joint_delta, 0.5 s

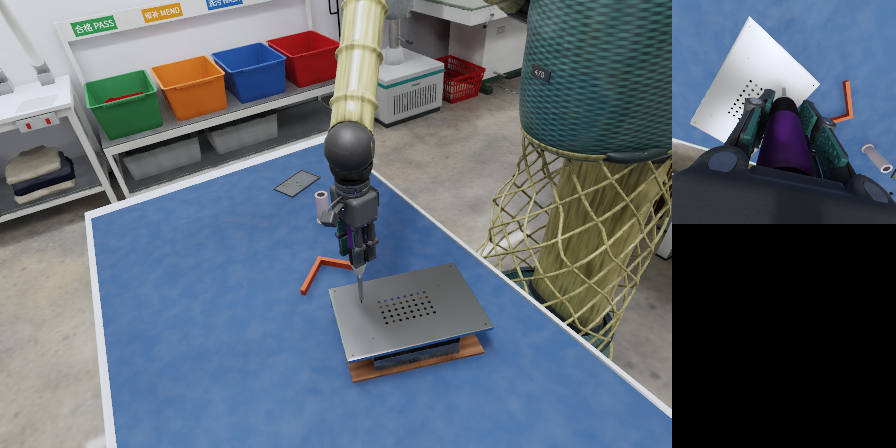R joints 118 -9 40 81 -41 -50 -137, 760 196 249, 0 0 -100, 26 -97 0, 34. Torso joints 764. Base. Camera 971 819 831, -21 -76 -61, -94 33 -9

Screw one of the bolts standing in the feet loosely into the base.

R498500499499499501500490 B500500500
